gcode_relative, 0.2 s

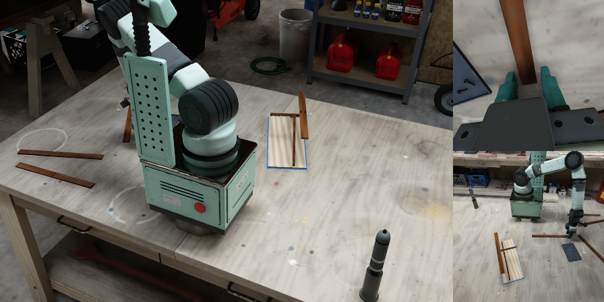R 226 356 19, 0 0 -100, -100 -8 0, 37. Camera -927 -554 1003, 72 37 -58, 45 -89 -1

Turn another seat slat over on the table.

G91 G1 X0.4 Y2.8 Z-2.6
